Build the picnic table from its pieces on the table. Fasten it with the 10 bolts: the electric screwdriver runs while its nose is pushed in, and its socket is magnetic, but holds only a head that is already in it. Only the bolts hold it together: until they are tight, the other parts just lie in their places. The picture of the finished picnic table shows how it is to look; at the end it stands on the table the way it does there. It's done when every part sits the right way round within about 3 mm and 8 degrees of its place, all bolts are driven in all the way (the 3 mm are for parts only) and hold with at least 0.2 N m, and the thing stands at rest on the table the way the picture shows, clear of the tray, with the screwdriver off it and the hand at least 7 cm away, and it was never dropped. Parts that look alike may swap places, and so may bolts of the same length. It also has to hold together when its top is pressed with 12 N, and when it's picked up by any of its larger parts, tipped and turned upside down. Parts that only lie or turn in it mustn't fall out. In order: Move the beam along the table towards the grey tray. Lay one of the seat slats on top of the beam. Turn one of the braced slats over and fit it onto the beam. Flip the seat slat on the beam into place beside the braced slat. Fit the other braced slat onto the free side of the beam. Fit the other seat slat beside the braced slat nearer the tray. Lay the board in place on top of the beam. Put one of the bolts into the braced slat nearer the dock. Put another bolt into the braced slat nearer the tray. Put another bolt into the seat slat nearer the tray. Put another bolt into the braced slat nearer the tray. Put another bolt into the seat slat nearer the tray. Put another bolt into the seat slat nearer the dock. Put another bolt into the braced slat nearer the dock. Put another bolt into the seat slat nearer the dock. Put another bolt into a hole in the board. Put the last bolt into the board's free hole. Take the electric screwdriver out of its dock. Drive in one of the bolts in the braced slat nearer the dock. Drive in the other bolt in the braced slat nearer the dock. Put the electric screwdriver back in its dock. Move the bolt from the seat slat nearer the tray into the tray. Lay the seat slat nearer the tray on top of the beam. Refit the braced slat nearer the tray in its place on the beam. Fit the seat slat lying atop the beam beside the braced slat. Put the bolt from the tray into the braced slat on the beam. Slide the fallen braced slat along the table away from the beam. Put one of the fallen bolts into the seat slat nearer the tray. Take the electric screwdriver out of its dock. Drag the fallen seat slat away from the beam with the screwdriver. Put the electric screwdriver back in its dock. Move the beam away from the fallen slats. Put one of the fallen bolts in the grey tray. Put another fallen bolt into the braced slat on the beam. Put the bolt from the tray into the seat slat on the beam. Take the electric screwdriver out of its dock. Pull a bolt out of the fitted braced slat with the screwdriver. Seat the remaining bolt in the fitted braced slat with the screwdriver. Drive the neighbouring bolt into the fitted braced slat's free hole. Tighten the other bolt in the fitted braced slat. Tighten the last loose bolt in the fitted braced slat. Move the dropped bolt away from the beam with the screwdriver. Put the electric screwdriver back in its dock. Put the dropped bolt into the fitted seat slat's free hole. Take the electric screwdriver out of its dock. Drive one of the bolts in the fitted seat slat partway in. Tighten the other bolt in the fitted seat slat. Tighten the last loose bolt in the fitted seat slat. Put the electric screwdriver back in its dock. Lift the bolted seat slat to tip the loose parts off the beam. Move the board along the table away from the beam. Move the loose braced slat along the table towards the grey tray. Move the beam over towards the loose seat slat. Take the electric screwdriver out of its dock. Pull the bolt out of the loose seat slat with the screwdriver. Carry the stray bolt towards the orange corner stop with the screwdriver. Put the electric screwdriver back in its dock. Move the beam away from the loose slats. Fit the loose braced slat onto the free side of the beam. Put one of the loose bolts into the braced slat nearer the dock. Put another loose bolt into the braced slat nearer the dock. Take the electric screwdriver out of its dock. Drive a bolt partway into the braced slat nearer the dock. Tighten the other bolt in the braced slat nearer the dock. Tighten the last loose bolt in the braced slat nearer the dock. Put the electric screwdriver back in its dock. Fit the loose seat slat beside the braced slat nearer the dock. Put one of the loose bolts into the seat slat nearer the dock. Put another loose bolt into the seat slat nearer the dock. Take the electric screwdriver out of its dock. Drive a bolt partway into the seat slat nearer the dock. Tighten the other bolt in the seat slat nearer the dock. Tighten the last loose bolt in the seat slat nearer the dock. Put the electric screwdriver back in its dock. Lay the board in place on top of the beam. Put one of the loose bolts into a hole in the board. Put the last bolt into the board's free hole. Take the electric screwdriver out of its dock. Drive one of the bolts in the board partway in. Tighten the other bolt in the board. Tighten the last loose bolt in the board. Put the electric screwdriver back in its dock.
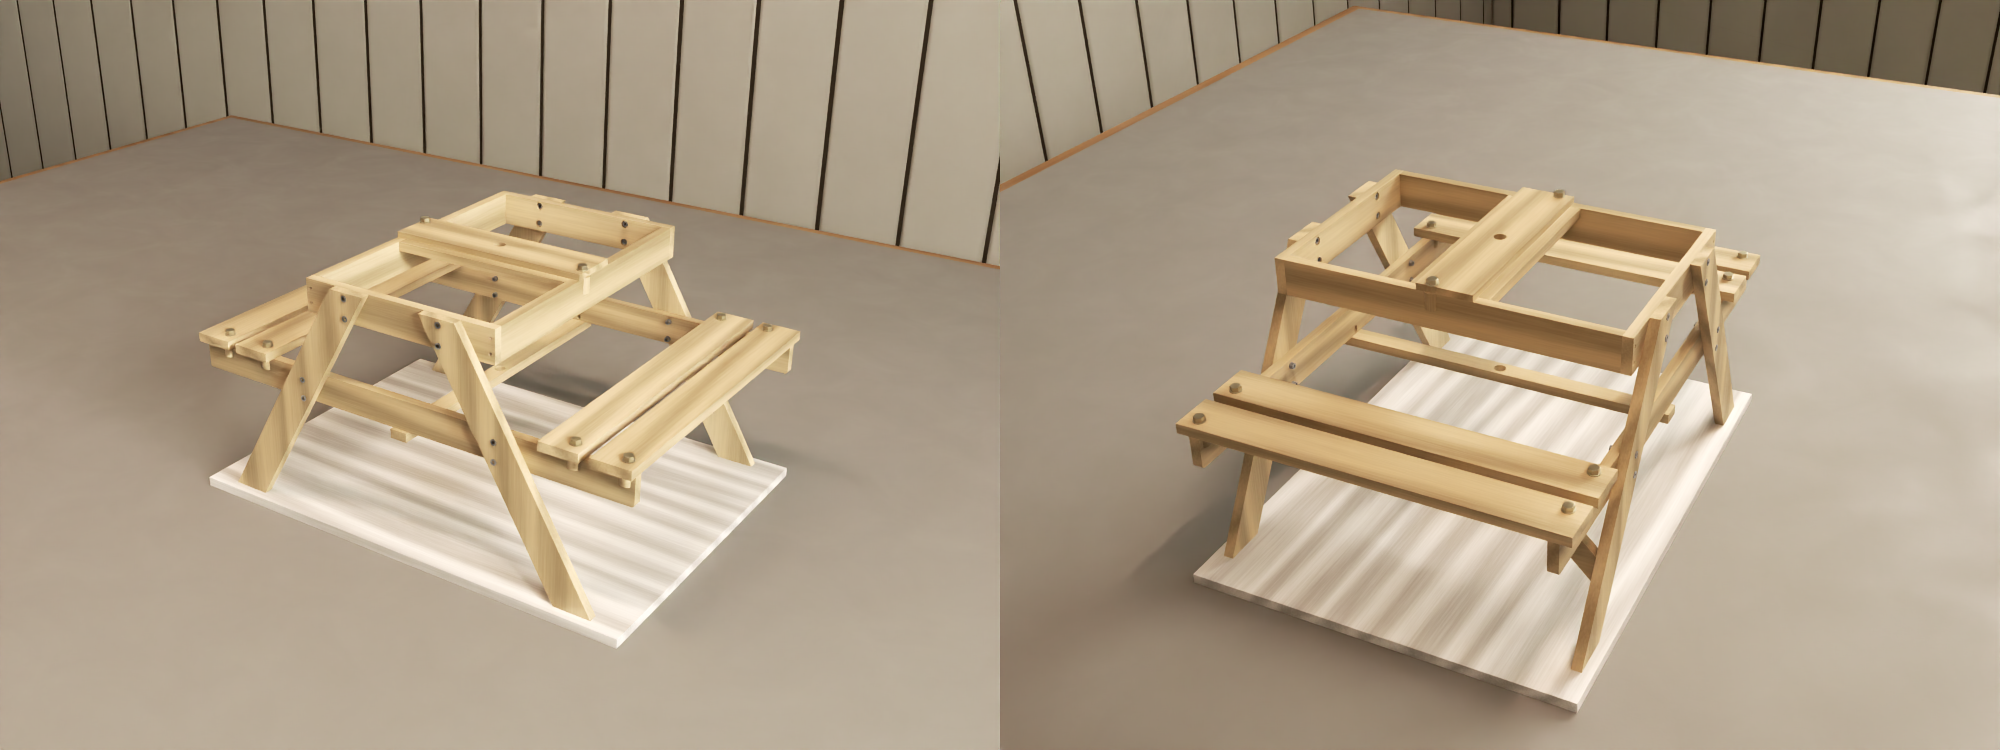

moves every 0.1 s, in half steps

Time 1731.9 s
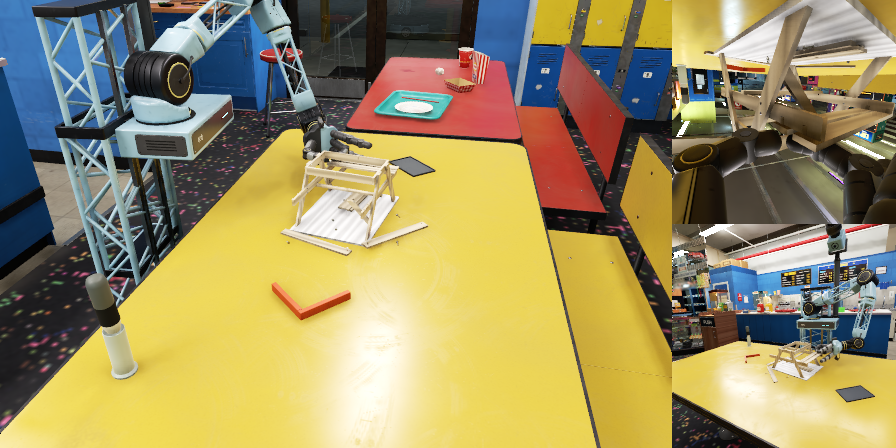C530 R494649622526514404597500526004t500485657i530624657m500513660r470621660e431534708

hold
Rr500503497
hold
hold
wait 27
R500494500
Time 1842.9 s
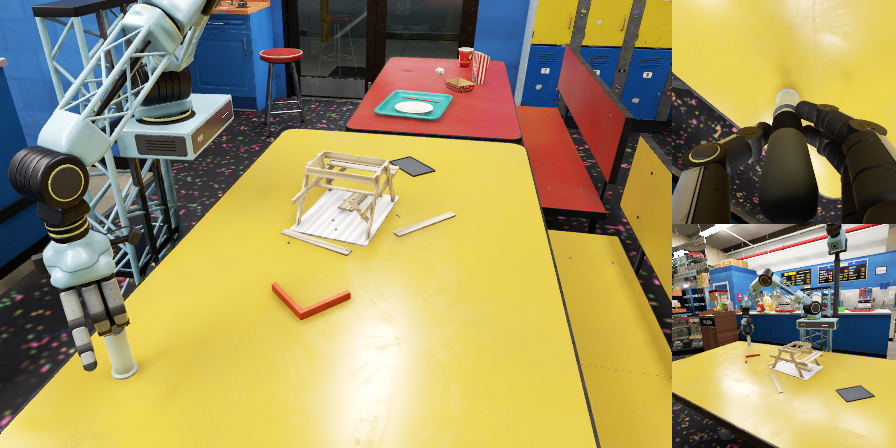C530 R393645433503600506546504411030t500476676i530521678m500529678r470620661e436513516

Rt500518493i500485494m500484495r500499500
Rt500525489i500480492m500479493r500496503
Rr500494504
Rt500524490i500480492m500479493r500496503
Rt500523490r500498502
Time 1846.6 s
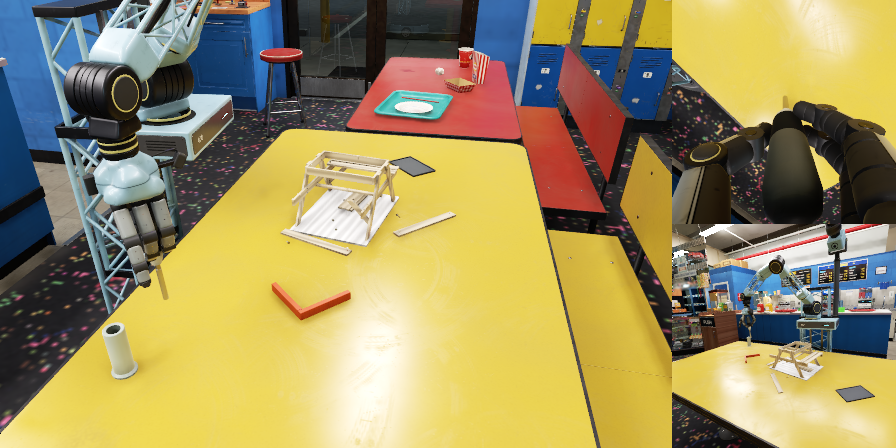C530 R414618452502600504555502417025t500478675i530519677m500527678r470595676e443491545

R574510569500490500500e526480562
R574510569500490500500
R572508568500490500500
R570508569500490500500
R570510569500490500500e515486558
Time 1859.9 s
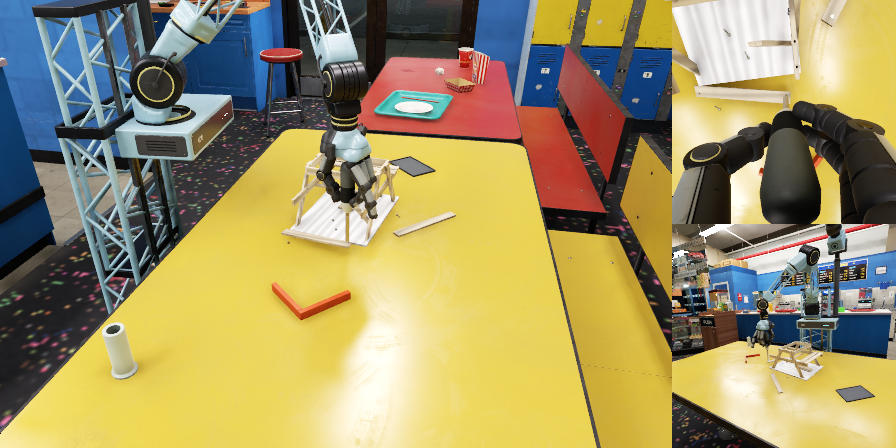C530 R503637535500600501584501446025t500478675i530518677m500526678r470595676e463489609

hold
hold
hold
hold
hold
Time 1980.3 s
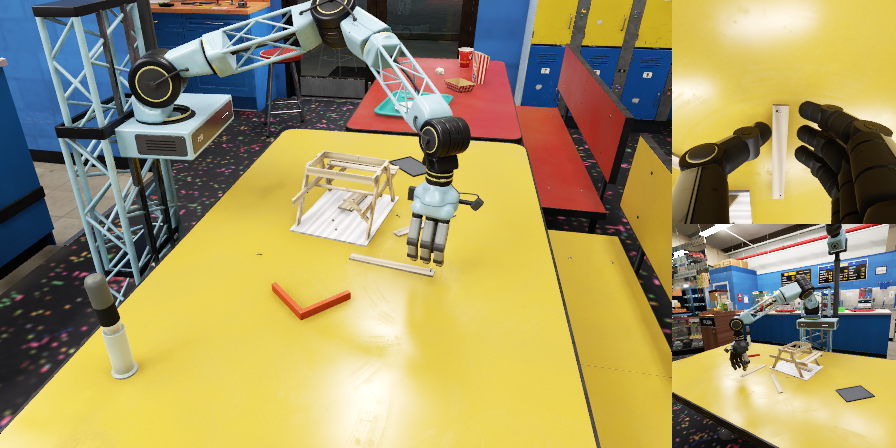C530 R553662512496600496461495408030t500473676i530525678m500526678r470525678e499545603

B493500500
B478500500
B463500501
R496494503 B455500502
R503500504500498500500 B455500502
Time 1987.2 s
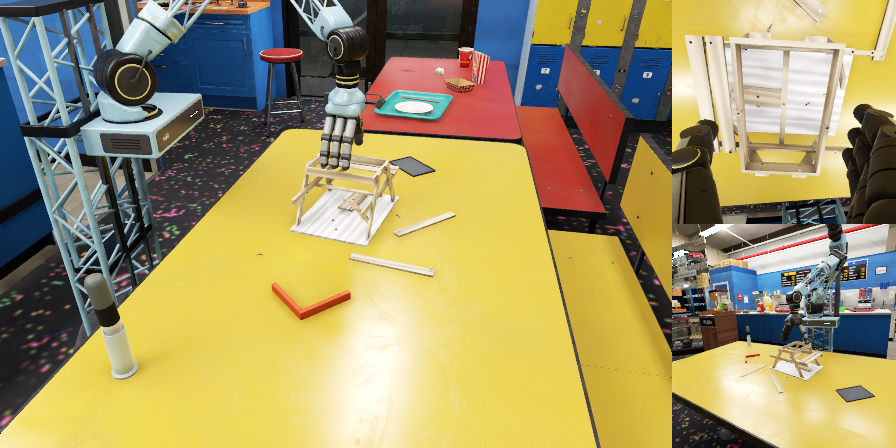C530 R506628589500600500462500408152t500409676i530589678m500589678r470589678e434496654

R503518499
R501530498
R501536498e520518501
R501534498
R500530500
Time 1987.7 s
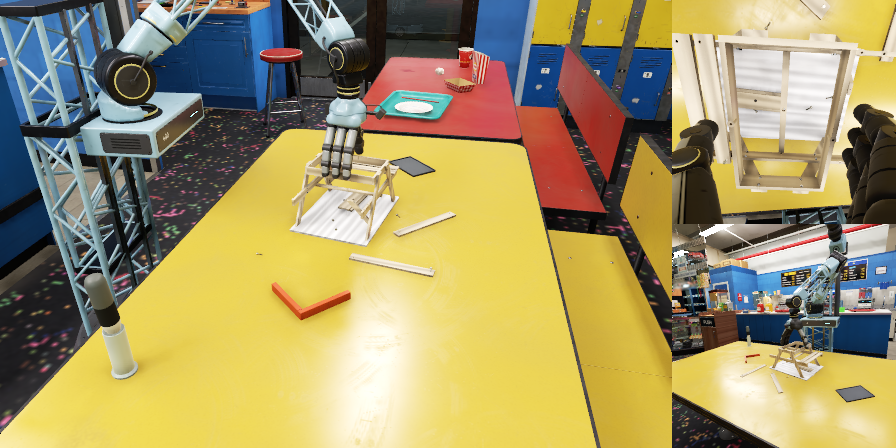C530 R506636589500600500462500408152t500409676i530589678m500589678r470589678e438500654

R499520502
R500510500
hold
hold
Rt500501500i500499500
Rt500504500i500496500m500496500r500496500
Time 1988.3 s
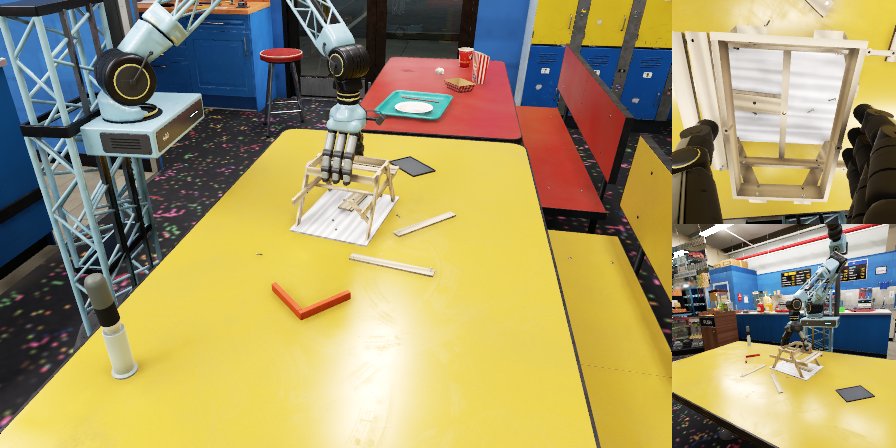C530 R506639589500600500462500408152t500410676i530588678m500589678r470588678e439501654

Rt500507500i500492500m500493500r500493500
Rt500510500i500490500m500490500r500490500
Rt500510499i500490499m500490499r500490499
Rt500509499i500490499m500490499r500490499
Rt500507500i500496500m500497500r500497500
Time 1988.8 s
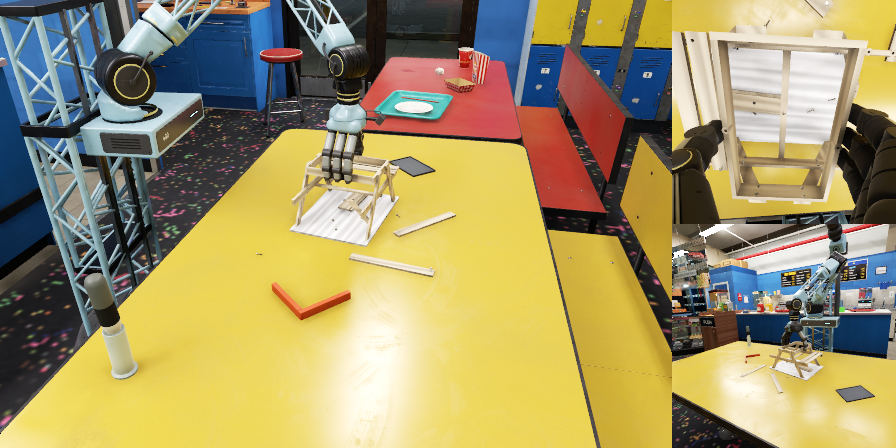C530 R506639589500600500462500408130t500422676i530575677m500575678r470575678e439501654

Rt500499501i500499501r500500501
R499500502t500507504i500495502m500495502r500495502
Rt500521504i500485502m500486502r500486502
Rt500526502i500483501m500484501r500484501
Rm500485501r500485501
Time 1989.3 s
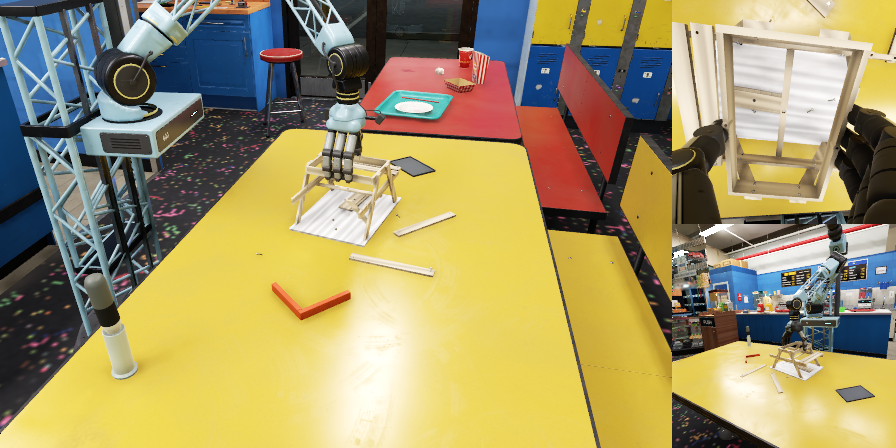C530 R506639589500600500462500407122t500425678i530573678m500571679r470570679e439501654

Rt500524501i500483501m500486501r500487501
Ri500483501m500486501r500487500
R501500498500502500500t500524501i500484501r500488500
Rt500520502i500488502m500489501r500491501
Rt500515501i500488501m500491500r500492500
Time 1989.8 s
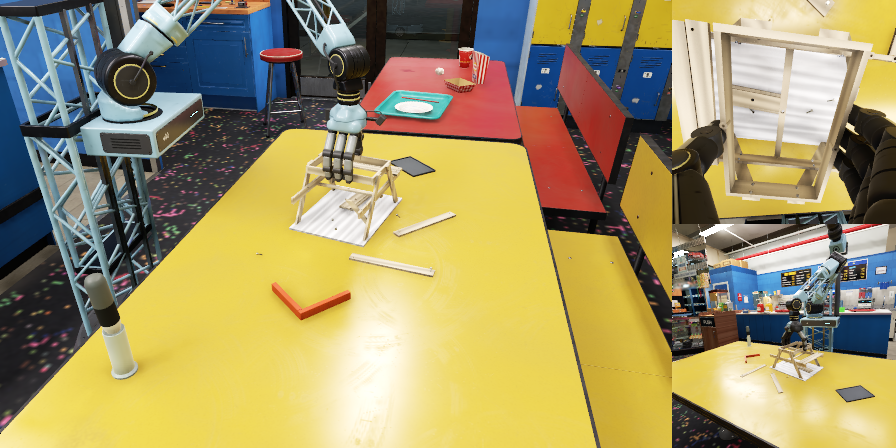C530 R506639589500600500462500407122t500424676i530572678m500570678r470568678e439501654

Rt500513501i500489501m500492500r500493500
Rt500510501i500490501m500493500r500495500
Rt500509501i500492501m500494501r500496501
Rt500508501i500497501m500499501r500500501
Rt500506501i500494500m500497500r500498500
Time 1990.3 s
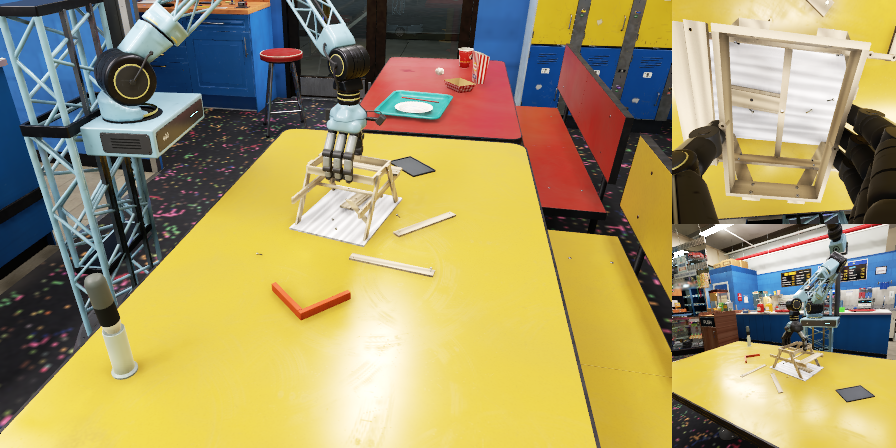C530 R506639589500600500461500408123t500423675i530571678m500570678r470568678e439501654

Rt500505501r500498500
hold
Rt500504501i500495501
Rm500498501r500499500
Rm500496501
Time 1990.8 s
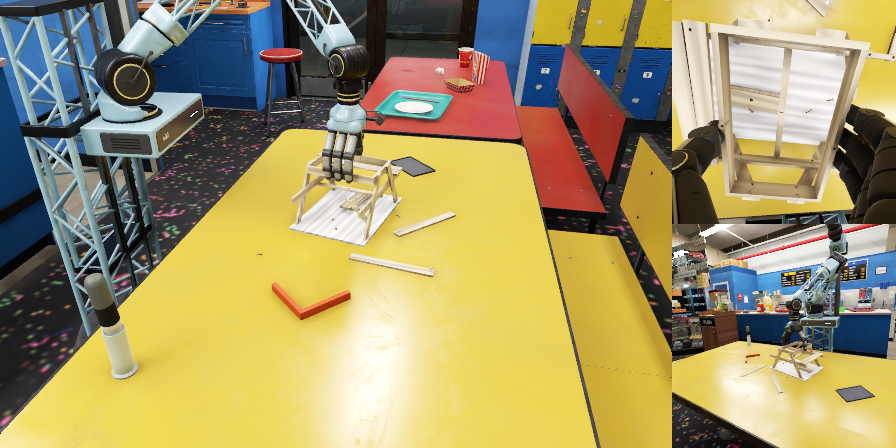C530 R506639589500600500462500408124t500422675i530570678m500569678r470568678e439501654

hold
hold
hold
hold
Rm500498500
hold
hold
hold
hold
Rt500504501
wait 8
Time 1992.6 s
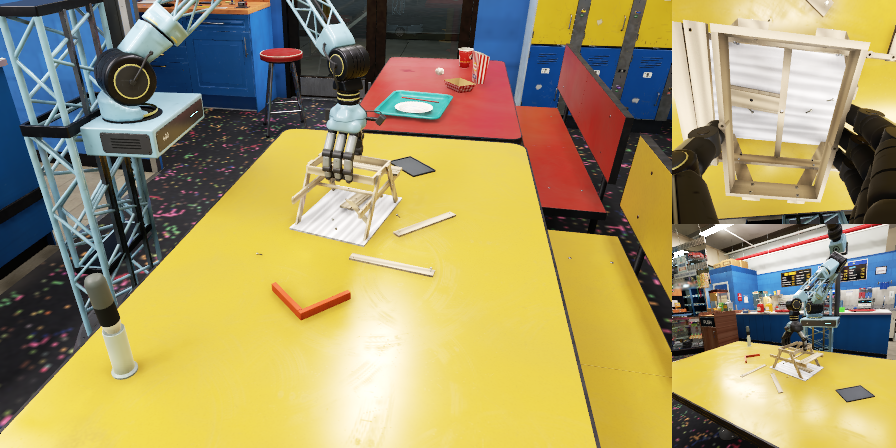C530 R506639589500600500462500408124t500422675i530570678m500569678r470568678e439501654

hold
hold
hold
hold
hold
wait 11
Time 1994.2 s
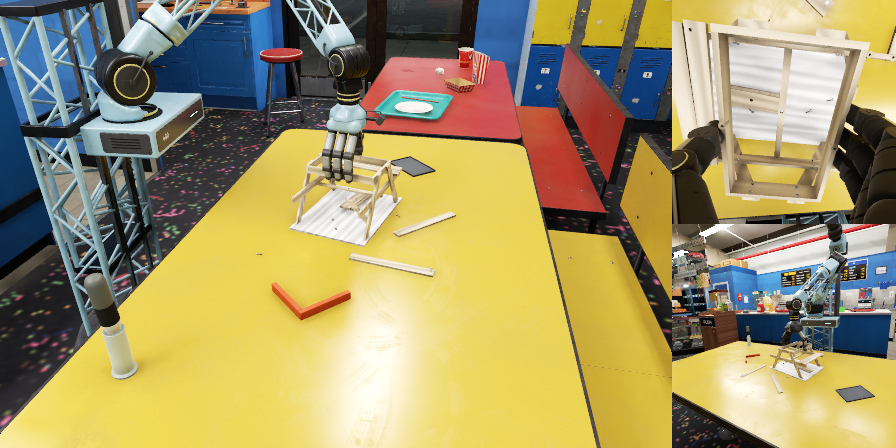C530 R506639589500600500462500408125t500421675i530570678m500570677r470569678e439501654

hold
hold
hold
hold
hold
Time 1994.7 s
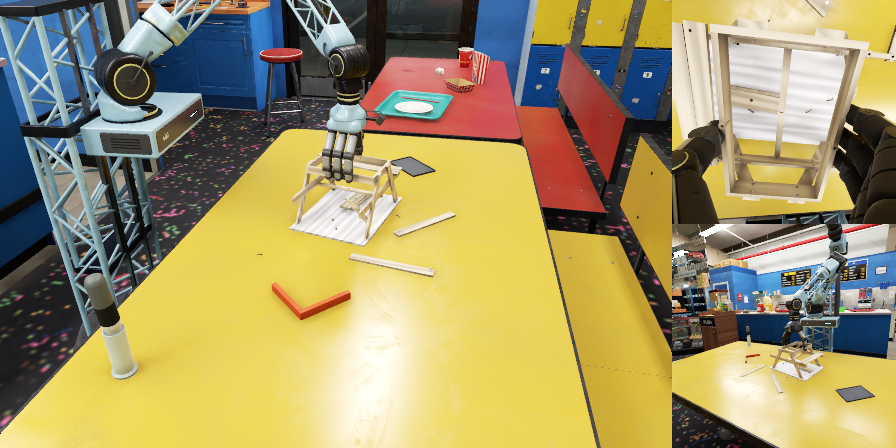C530 R506639589500600500462500408124t500422675i530570678m500569678r470568678e439501654

hold
hold
hold
hold
Ri500500501m500500501r500501501
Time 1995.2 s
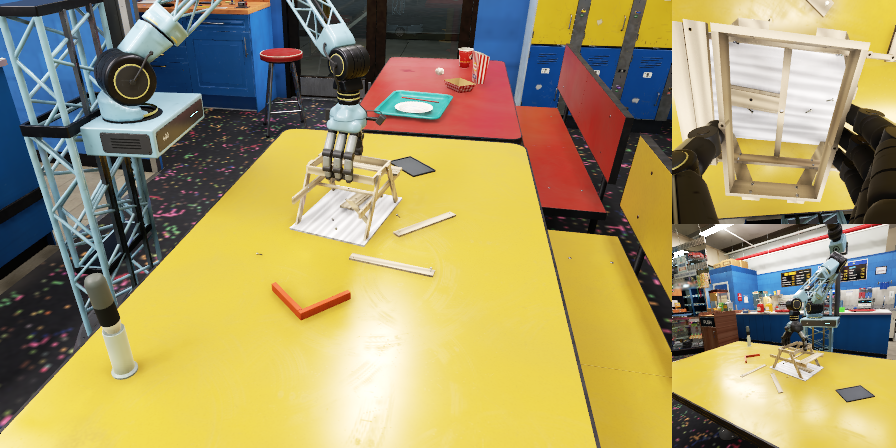C530 R506639589500600500462500408124t500422675i530570678m500569678r470568678e439501654

Ri500495501m500497501r500498501
Ri500495500
Rt500505501i500494500r500496500
Rt500509501i500493500m500495500r500495500
Rt500508501r500496500
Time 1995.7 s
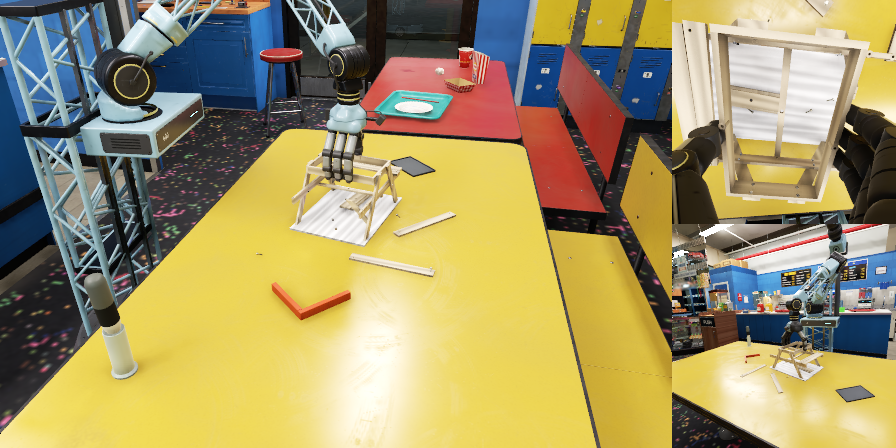C530 R506639589500600500462500408123t500423675i530569678m500569678r470568678e439501654

R499500502t500507501i500494501m500497500r500497500
Rt500506501i500494501
Rt500505501i500499501m500500501r500501501
Ri500494501m500496501r500497501
Rt500505501i500498500m500499500r500500501
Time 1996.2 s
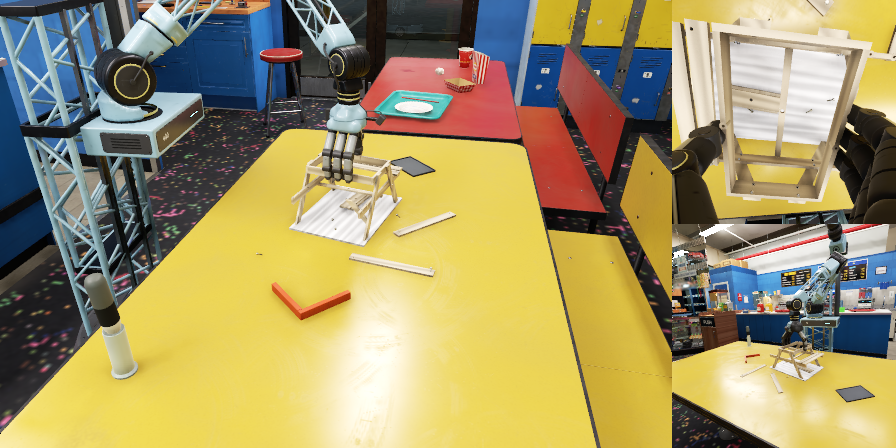C530 R506639589499600499462499408123t500423675i530571678m500570678r470569678e439502654

Ri500493500m500496500r500497500
hold
Ri500494501
hold
Rt500504501
hold
hold
Rt500504501
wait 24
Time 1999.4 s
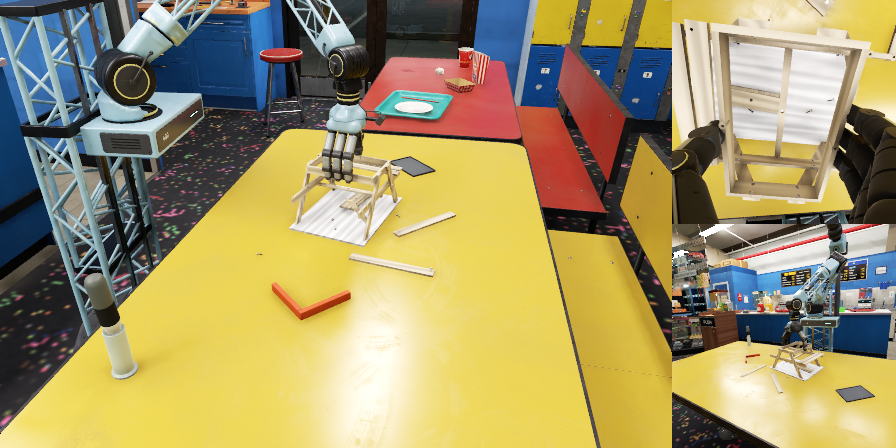C530 R506639589500600500461500408123t500423675i530570678m500569678r470568678e439501654

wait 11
Rt500506501
Rt500510502i500492501m500495501r500496501
Rt500514502i500490501m500492501r500493500
Rt500515502i500489501
Rt500515502m500492501r500493500
Rr500493501
hold
hold
hold
hold
hold
hold
hold
hold
hold
R500498500
R500494500
R498488499m500492501
R498480499
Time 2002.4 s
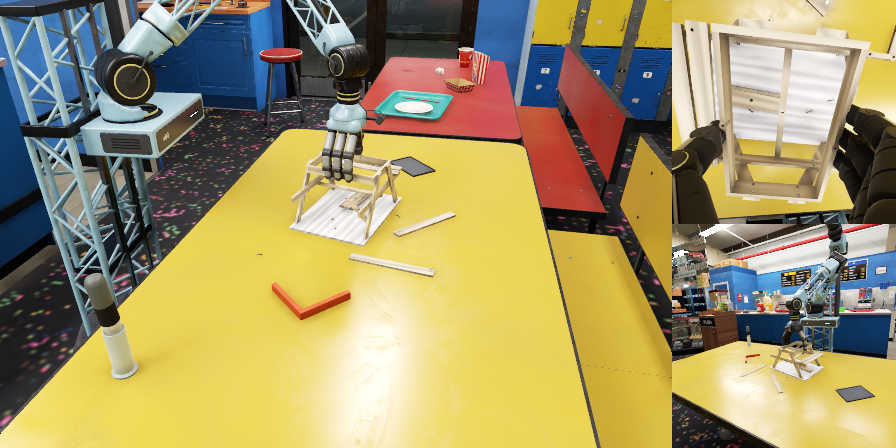C530 R506638589500600500462500408122t500424676i530570678m500569678r470568678e439501654

R491474500
R482468504
R468472508500498500500e471476507
R456480510
R446490512500496500500
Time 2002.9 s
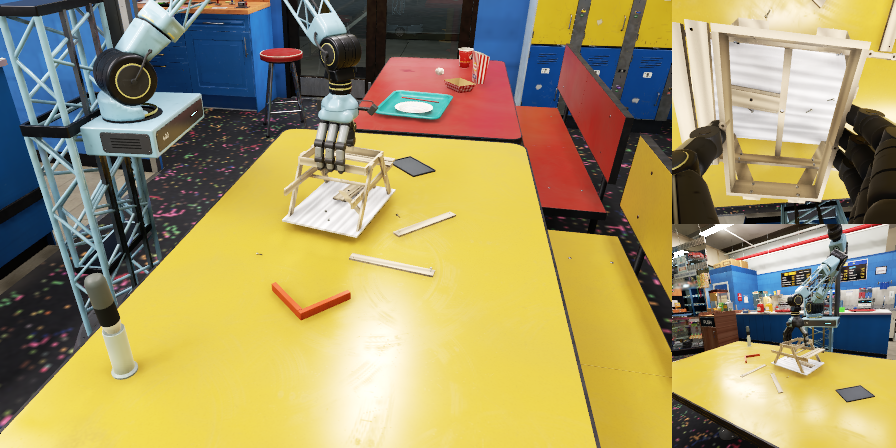C530 R500632591500600500462500407122t500424676i530570678m500568678r470568678e432495655

R437494512
R436498513502498501500e461472502
R439500513502498501500
R450504509500496500500
R463508505
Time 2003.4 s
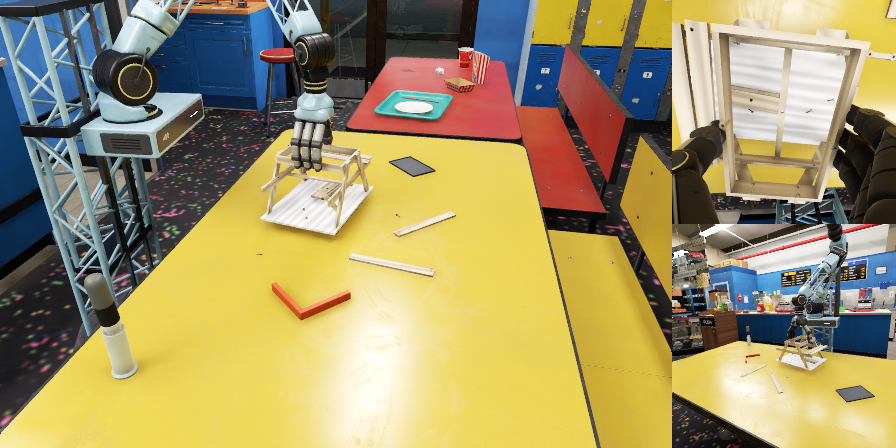C530 R485633594500600500465500406122t500424676i530570678m500568678r470568678e422487655

R478514504t500514502
R490516502
R495512502
R499506502
R500502500
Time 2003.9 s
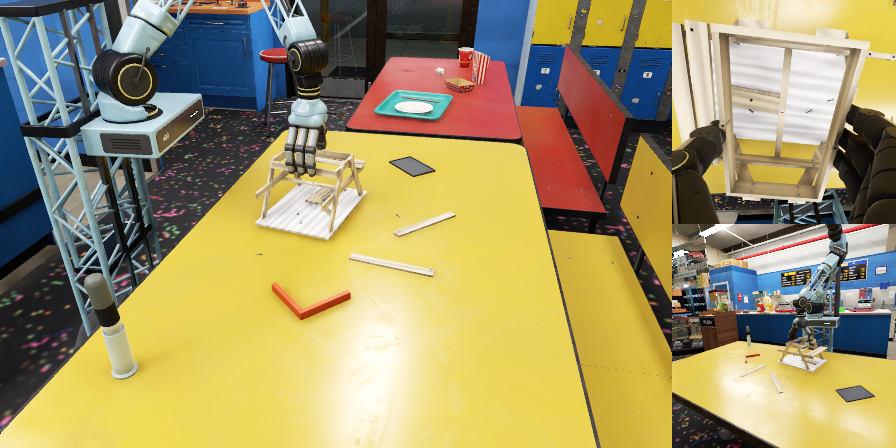C530 R481637595500600500466500406122t500423676i530570678m500568678r470568678e423487655

hold
hold
hold
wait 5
R500498500
R500502500
